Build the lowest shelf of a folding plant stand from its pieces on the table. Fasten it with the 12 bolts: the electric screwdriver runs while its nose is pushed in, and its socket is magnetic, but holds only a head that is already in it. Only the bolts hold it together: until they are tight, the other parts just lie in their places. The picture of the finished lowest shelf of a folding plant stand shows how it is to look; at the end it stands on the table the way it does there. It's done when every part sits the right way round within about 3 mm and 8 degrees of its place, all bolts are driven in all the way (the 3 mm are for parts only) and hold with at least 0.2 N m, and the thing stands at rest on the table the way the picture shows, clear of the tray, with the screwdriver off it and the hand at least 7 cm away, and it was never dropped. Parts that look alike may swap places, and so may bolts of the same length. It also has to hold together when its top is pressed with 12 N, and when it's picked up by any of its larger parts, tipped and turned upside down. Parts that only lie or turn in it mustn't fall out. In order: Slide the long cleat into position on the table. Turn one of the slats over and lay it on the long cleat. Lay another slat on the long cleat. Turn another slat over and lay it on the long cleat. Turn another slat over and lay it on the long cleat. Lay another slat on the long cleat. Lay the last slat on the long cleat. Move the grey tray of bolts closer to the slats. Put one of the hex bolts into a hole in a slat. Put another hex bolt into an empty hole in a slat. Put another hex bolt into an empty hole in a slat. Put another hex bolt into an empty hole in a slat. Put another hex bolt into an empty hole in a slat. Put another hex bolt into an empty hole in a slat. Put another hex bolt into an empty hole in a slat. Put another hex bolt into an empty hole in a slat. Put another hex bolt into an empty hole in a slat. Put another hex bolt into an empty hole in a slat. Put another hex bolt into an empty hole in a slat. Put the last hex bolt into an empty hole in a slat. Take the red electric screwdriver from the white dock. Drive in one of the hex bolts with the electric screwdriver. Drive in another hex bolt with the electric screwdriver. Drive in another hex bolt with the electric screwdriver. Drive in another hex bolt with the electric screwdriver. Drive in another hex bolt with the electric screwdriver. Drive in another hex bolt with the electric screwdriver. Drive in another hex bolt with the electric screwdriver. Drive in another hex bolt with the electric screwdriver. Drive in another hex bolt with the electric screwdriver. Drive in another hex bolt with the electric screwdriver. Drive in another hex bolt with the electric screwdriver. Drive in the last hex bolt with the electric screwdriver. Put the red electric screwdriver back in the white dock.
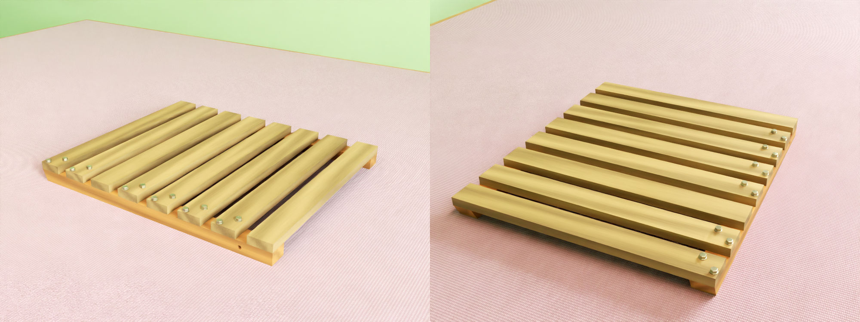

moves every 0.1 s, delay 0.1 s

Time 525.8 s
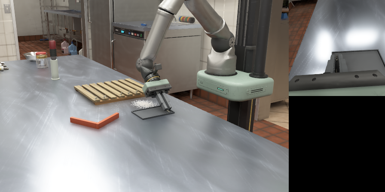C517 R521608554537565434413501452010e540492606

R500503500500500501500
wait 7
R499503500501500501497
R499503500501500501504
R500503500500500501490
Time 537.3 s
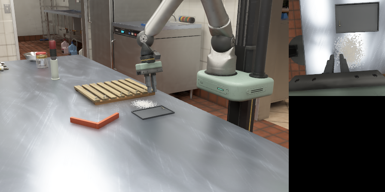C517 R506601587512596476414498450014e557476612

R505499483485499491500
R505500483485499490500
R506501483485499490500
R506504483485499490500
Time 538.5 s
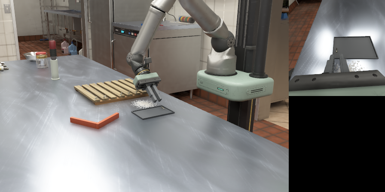C517 R511604571540565436415500447014e535491616

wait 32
R501501498
R506501493500501500500
R509501488
R510501487500501500500
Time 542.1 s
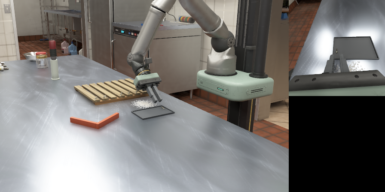C517 R512605570540566436415500448014e535490615

R508503488500501500500
R506504491500501500500
R504506495
R502506498
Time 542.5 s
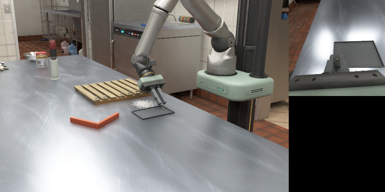C517 R516606565539566435414500449014e536490613

R500504499500500500495
R499502498
R498501498
R498501499
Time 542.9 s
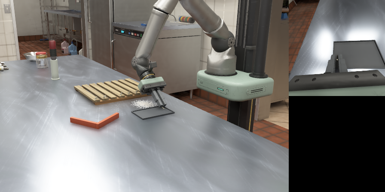C517 R516608564539566435414500449009e536491612

R498501499
R498502500
R498503500
hold
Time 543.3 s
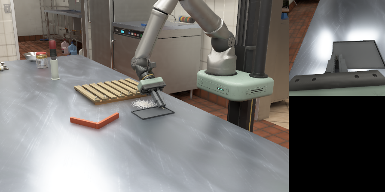C517 R516608563539565435414501449009e535492612

R498503500
hold
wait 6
R498503500501501501503
R498503500501501501503
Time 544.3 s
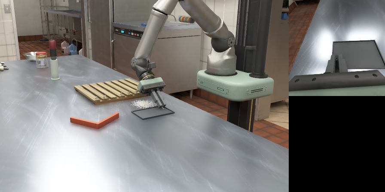C517 R516608563539565435414501449009e535492612

R499503500500500501497
hold
hold
R497503499501500502497
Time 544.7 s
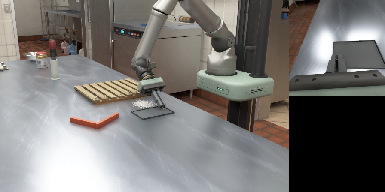C517 R516608564539565435414501449006e535492612

hold
hold
R497503499500501501507
hold
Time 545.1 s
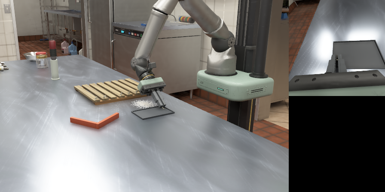C517 R516608564540565435414501449006e535492612

hold
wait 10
R497500500501500502500
R497492500
R496484504504501504500
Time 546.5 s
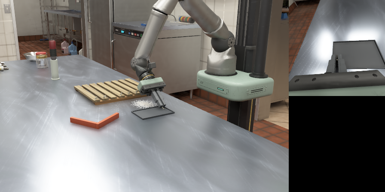C517 R516608563539565435414501449006e535492612

R494479513509501506500
R491479521513501508500
R490485524515500510500
R491491525516500510500
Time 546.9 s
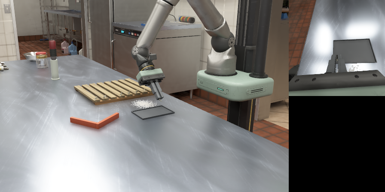C517 R513600569532576443413500451006e544483615

R490495525516501510500
R489498524516501510500
R489500524517500510500e521493491
R490500524517500510500
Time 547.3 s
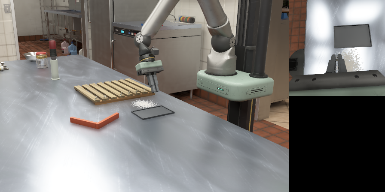C517 R508598580519591463413498451006e555476615

R491500525516501510500
R491500526516501510500
R490500525517501509500
R490500524517501509500
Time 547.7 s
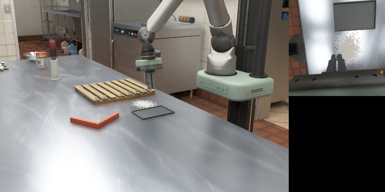C517 R504598591504599486413496451006e563474611

R490502524517501510500
R490502524516501510500
R490503521515500509500
R492504518513500507500
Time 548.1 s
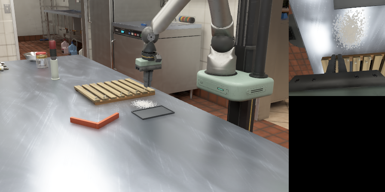C517 R499599601489599511412496452006e569476604

R495508511508500504500
R498509505504500502500
R499506502
hold
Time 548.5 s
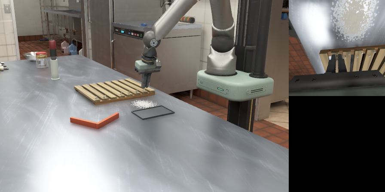C517 R497602607482596523413496451006e571481596

hold
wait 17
R501501500
R501503500
R500504500
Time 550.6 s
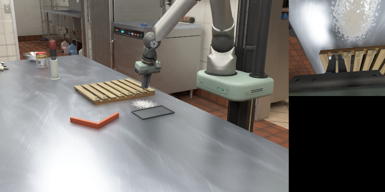C517 R497603607482596524413496451006e571481596

R500504500
R500503500
R500502501
R500502501
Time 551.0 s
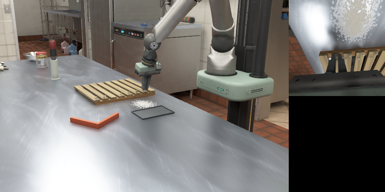C517 R497604607482596524413496451006e570482595

hold
R499502501
hold
R500502501503500502500
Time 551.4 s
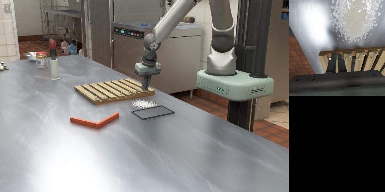C517 R497604607482596524413496451006e570482595

R501501500508500505500
R501501499512500507500
R501502498514501508500
R500501498510500506500
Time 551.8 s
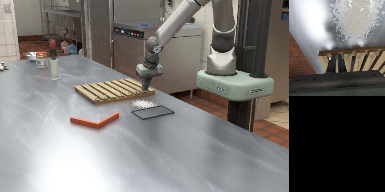C517 R497605607476591533413495451006e575487587

hold
R500500500
hold
hold
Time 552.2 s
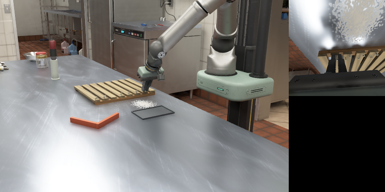C517 R497606607472587541413495451006e581493581

hold
hold
hold
hold
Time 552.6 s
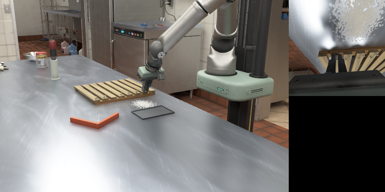C517 R497606607472587541413495451006e581493581

hold
hold
hold
hold
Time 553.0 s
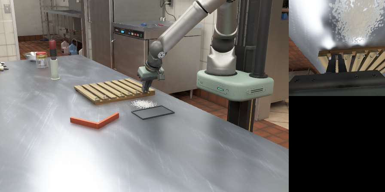C517 R497606607472587541413495451006e581493581

hold
hold
hold
hold
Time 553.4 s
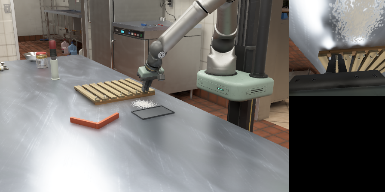C517 R497606607472587541413495451006e581493581

hold
hold
hold
hold
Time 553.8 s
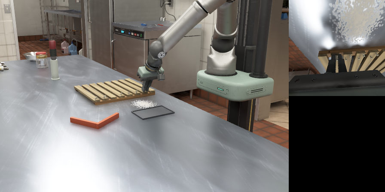C517 R497606607472587541413495451006e581493581

hold
hold
hold
hold
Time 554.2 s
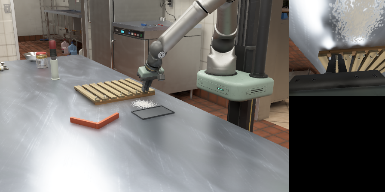C517 R497606607472587541413495451006e581493581

hold
hold
hold
hold
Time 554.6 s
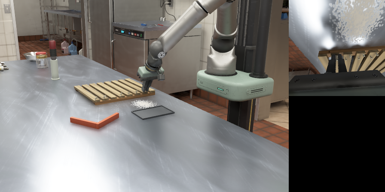C517 R497606607472587541413495451006e581493581

hold
hold
hold
hold
